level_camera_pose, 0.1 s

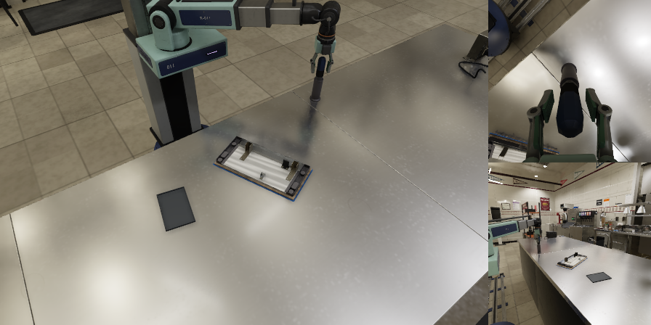R 311 737 1180, 2 100 1, 100 -2 -1, 52. Base. Camera 1647, -1 74 67, 100 1 0
R578684545502600501600498499052 B500500500

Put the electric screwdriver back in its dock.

hold
